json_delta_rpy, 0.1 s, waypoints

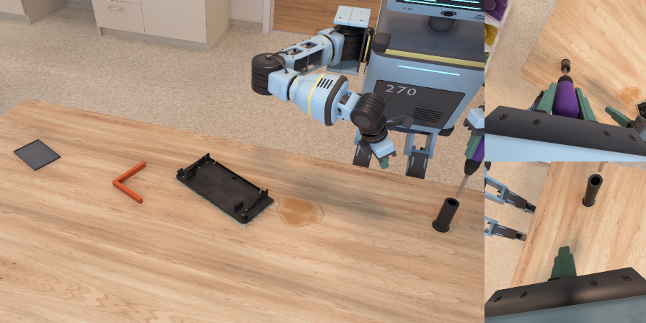R 412 -73 181, -22 38 -90, 87 50 -1, 0. L 426 134 285, 0 1 -100, 40 -92 -1, 34. Base. Camera 1389 -197 942, -73 -22 -65, -30 95 1

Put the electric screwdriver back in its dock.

{"right": {"position": {"x": 1.5, "y": 1.4, "z": 1.9}, "rotation": {"roll": 0.1, "pitch": -0.3, "yaw": 0.0}, "grip": 0.02}, "left": {"position": {"x": -2.8, "y": -3.0, "z": -14.1}, "rotation": {"roll": -0.1, "pitch": 0.1, "yaw": 0.5}, "grip": 0.23}, "base": {"forward": 0.1, "left": -1.0, "turn_left": 0.0}}
